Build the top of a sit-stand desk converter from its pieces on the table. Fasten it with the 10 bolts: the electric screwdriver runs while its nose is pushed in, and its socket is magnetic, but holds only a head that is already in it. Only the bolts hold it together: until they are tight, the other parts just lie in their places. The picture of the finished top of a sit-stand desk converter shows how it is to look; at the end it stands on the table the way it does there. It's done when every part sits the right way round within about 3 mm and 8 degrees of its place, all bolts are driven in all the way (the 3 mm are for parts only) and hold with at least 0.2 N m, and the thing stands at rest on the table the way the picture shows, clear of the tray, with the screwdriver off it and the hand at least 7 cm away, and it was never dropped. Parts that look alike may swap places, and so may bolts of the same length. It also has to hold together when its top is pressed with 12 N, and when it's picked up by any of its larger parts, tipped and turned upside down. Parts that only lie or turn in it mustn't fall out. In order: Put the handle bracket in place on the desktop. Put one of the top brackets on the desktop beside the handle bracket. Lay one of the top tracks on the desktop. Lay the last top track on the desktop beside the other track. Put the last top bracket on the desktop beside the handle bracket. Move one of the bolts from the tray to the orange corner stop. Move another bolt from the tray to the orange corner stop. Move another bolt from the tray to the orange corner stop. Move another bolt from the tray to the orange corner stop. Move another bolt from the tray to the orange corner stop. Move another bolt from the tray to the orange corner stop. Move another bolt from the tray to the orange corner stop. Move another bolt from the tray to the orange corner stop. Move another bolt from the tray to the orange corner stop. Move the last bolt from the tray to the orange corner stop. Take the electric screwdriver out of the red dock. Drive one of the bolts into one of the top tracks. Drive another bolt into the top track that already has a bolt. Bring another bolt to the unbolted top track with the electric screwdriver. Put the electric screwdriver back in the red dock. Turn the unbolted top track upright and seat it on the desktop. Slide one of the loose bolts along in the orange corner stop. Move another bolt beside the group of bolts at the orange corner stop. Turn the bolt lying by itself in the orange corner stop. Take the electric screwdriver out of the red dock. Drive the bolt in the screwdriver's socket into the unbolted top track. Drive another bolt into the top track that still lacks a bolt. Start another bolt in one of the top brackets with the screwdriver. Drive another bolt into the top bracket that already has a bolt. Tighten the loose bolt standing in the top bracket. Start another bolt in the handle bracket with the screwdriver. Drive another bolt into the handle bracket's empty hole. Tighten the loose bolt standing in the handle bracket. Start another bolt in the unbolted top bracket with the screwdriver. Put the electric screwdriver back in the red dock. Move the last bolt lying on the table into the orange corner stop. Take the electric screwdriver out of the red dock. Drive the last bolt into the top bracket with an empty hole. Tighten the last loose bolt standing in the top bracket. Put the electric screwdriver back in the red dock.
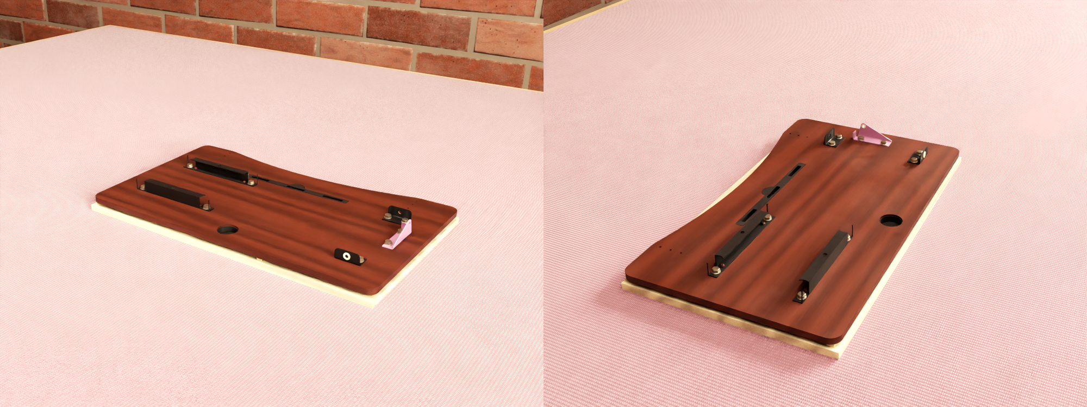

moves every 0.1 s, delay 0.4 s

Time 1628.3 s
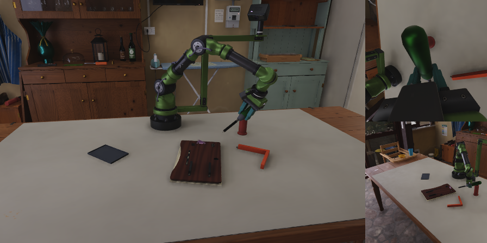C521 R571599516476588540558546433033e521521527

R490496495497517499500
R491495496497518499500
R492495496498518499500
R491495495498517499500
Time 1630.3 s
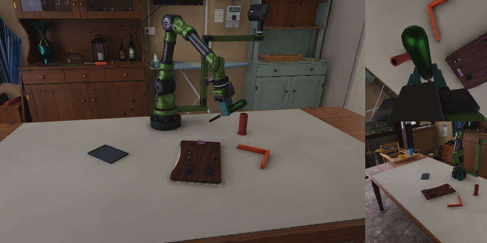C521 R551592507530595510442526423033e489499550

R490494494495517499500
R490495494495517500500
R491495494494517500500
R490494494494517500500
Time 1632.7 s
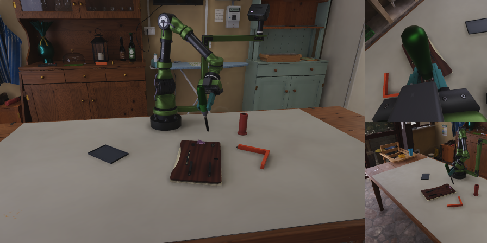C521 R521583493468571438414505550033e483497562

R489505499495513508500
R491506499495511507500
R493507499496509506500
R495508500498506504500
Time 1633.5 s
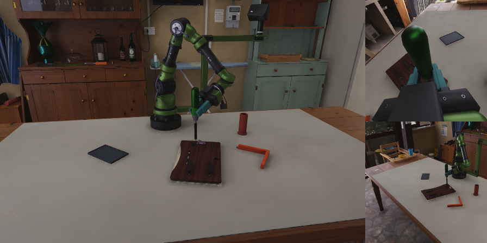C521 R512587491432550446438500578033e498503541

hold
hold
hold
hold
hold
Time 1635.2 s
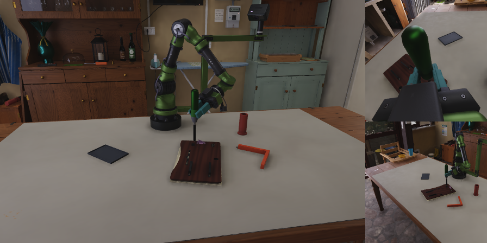C521 R511588491431549447439499579033e500504539

R498504499
R498504500
R499503500
hold
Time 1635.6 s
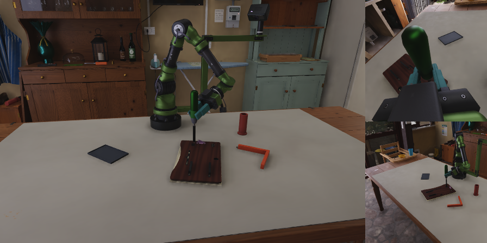C521 R511589491431549447439500579033e500504539

hold
hold
hold
Re503500504
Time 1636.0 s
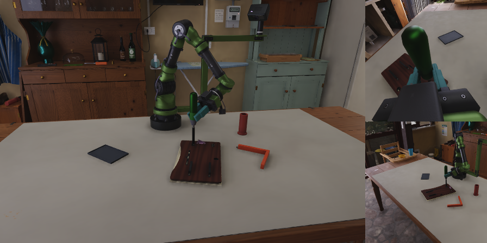C521 R510591491431549447439499579033e501505537

hold
hold
hold
hold
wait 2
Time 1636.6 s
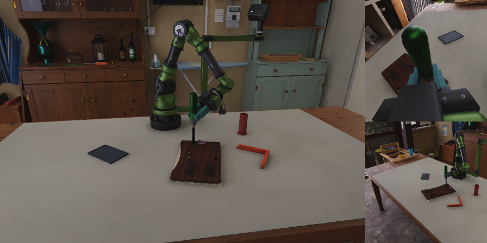C521 R510591491431549447439499579033e502505538

R500501501
R500502501
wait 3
R499501501
hold
R499502501
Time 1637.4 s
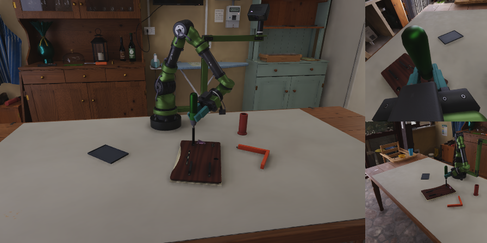C521 R510592491431549447439499579033e502505538

hold
hold
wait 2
Re504500503
hold
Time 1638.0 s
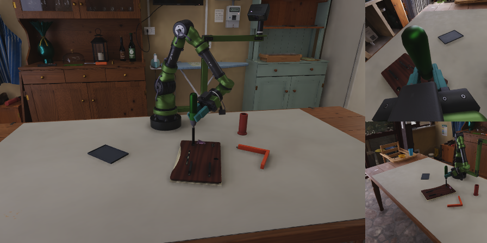C521 R510592491431549447439500579033e502505538

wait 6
R500499500
R500497500
hold
hold
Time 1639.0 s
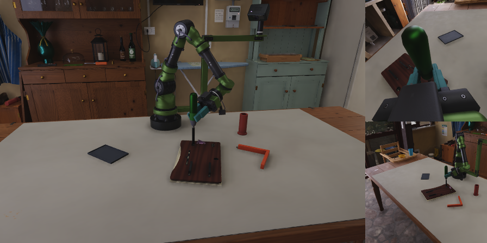C521 R510592491431549447439500579033e503505539

hold
hold
hold
hold
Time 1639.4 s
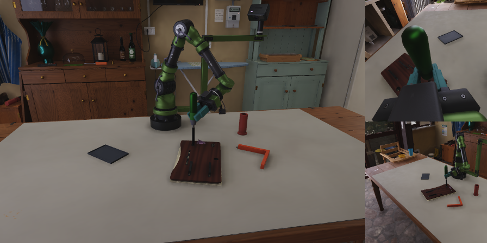C521 R510591491431549447439499579033e502504540

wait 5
R500500499
R500502498
hold
R500500501
hold
R499501501
hold
R500502501
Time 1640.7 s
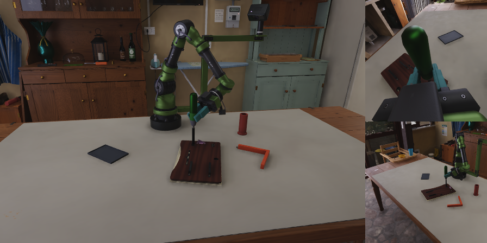C521 R510592491431549447439499579033e502505539

hold
hold
hold
hold
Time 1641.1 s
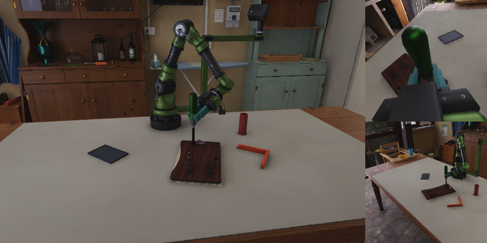C521 R510592491431549447439500579033e502505539

Re504500505
hold
hold
hold
hold
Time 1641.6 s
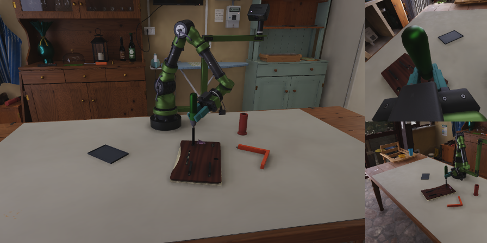C521 R510592491431549447439500579033e503505539

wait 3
R499500500
R499497500
R500496500
R501494500
R501494500
R501494500
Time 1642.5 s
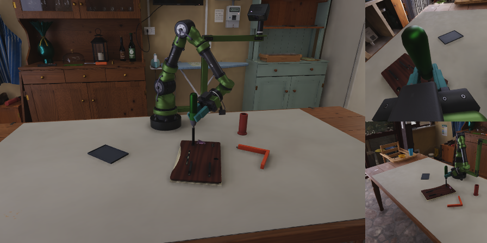C521 R510592491431549447439500579033e503504541

hold
R500498500
hold
hold
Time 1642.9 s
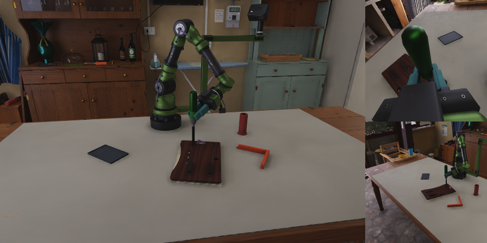C521 R510590491431549447439499579033e502504542

hold
hold
hold
hold
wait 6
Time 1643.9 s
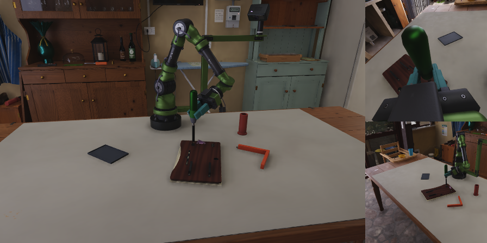C521 R510589491431549447439499579033e502503542

hold
hold
R501500500
R501502499
R500504499
R499505500
R499504500
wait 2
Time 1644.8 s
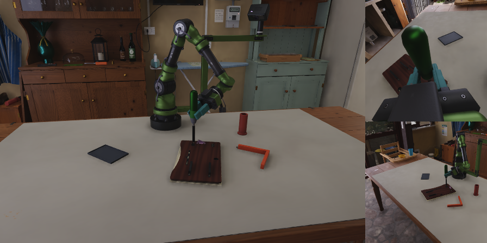C521 R510590491431549447439499579033e502504542

hold
hold
Re503500504
hold
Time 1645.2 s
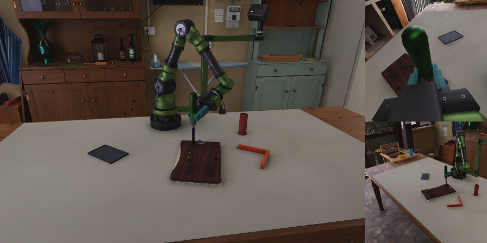C521 R510591491431549447439499579033e503504541

R500499501
hold
hold
hold
R500500500
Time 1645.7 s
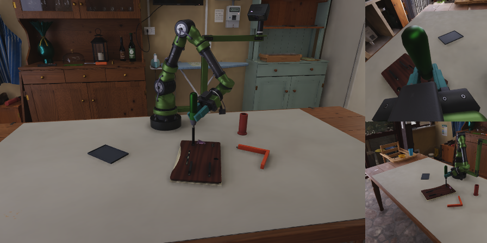C521 R510591491431549447439499579033e504504542

R500501500
R500502500
R500502500
R500502501
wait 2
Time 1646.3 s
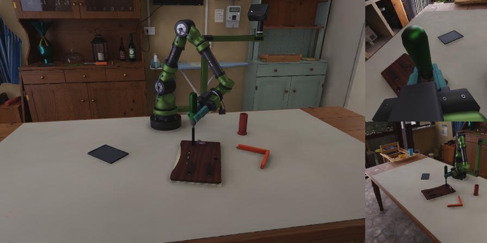C521 R510592491431549447439499579033e504504542

hold
hold
hold
hold
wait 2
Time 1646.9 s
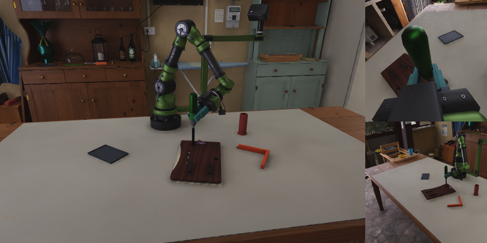C521 R510592491431549447439500579033e504504542

hold
hold
hold
hold
R500500500
R500498500
R500498501
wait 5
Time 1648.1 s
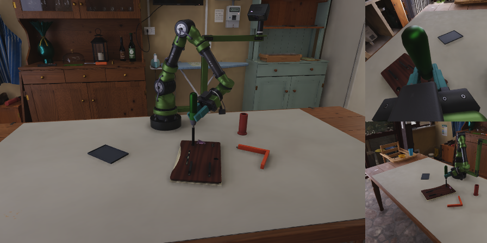C521 R510592491431549447439499579033e504504542

hold
hold
hold
R500499500
hold
hold
R500500499
R500502499
hold
R500502501
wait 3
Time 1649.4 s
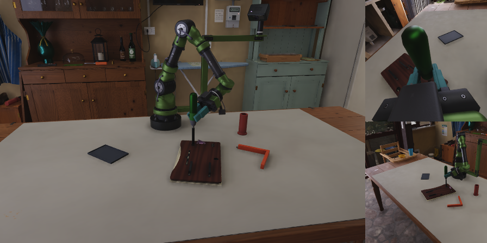C521 R510592491431549447439499579033e504504542

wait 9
R500500500
R500497500
R500496500
R500494500
R501494500
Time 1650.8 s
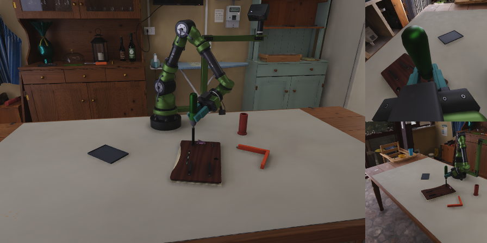C521 R510592491431549447439500579033e504504542

R501494500
R501496500
hold
R500499500
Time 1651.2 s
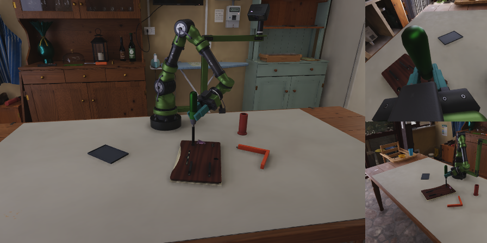C521 R510590491431549447439499579033e503504543

hold
Re503500504
hold
hold
hold
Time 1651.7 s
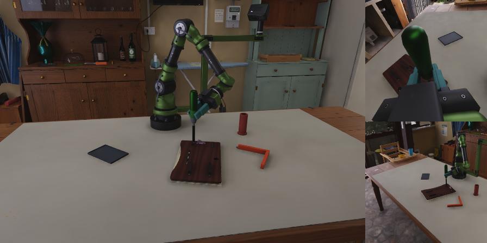C521 R510589491431549447439499579033e502503543

hold
hold
hold
hold
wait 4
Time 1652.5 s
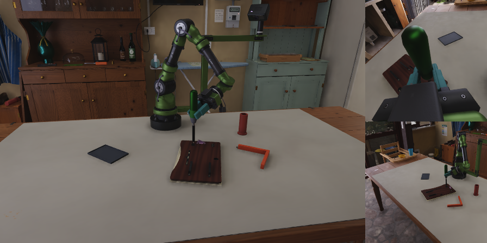C521 R510589491431549447439499579033e503503544

hold
hold
R501502500
R501504500
R500505500
R499504500
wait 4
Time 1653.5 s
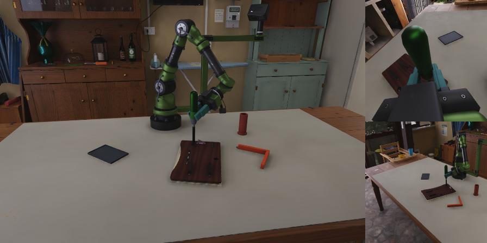C521 R510591491431549447439499579033e504504543

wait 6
R500500500
R500501500
R500502500
hold
R499500501
hold
hold
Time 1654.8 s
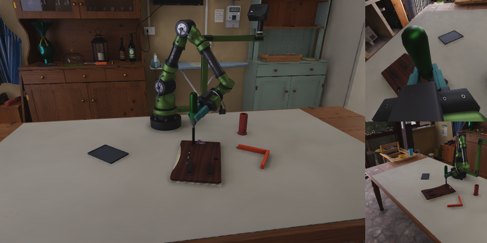C521 R510592491431549447439499579033e504504543

R500502500
hold
hold
hold
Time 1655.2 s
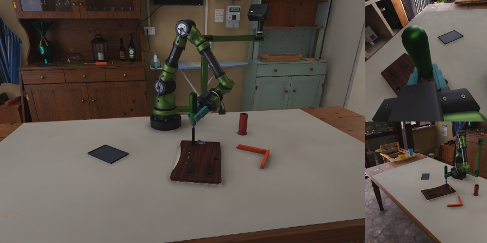C521 R510592491431549447439500579033e504504543

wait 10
R500499500
R500497499
hold
R500498500
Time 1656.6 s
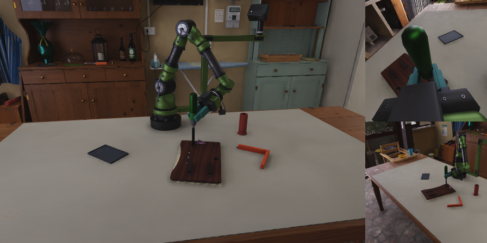C521 R510592491431549447439500579033e505504543

hold
hold
hold
hold
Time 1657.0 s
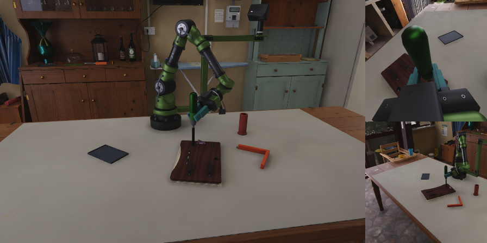C521 R510591491431549447439499579033e504504543

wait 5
R500501499
R500502499
hold
R500500501
hold
R500500501
R500501501
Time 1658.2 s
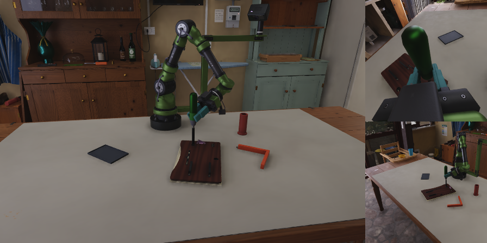C521 R510592491431549447439499579033e505504543

hold
R500500500
hold
hold
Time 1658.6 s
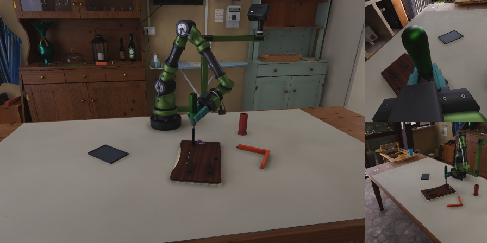C521 R510592491431549447439500579033e505504543

hold
Re504500504
hold
hold
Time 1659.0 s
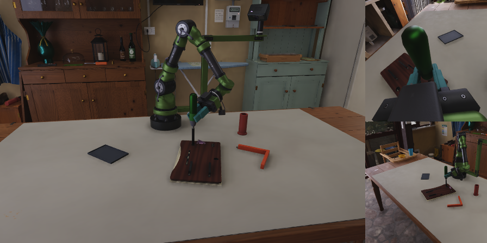C521 R510592491431549447439499579033e505504543

hold
hold
hold
hold
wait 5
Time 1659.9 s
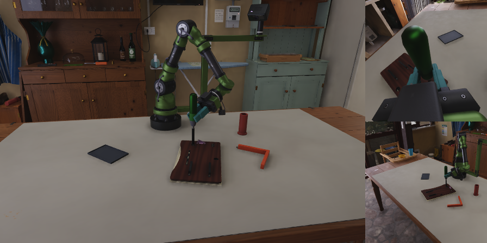C521 R510592491431549447439499579033e505504543

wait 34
R500500500
R500501500
hold
R500501500
hold
hold
hold
hold
hold
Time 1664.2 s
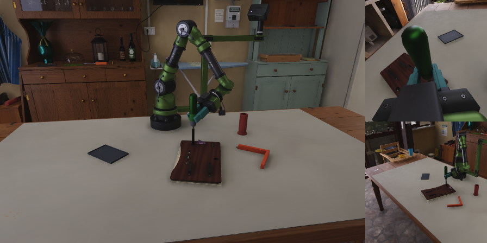C521 R510593491431549447439499579033e505505543

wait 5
R500502500
hold
R500503500
R500505500
R500505500
R500505500
hold
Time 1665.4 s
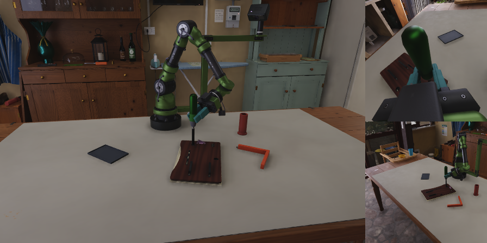C521 R510593491430549447439499579033e506505543

R499504500
hold
hold
R499503500
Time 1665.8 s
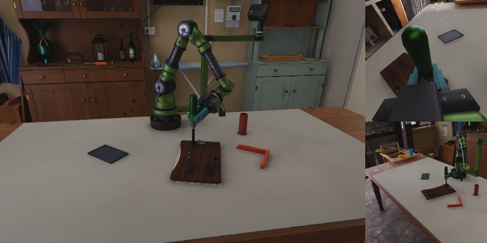C521 R510594491431548447439500579033e506505542

R499501501
R499500501
R499499501
hold
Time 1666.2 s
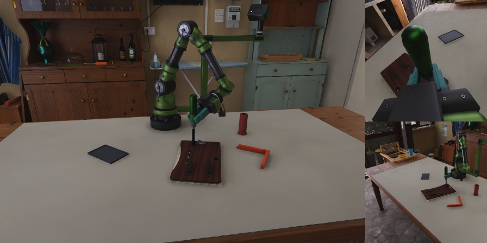C521 R510594491430548446439501579033e507505542

R500500500
R500500500
hold
hold
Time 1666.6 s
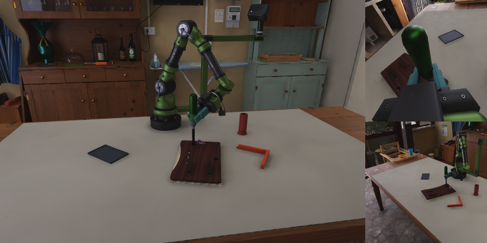C521 R510593491431549447439500579033e506505543

hold
Re504500506
hold
hold
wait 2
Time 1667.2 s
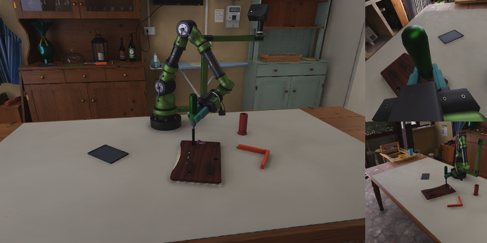C521 R510593491431549447439500579033e506505543

R499500500
R499499500
R500498500
R500498501
hold
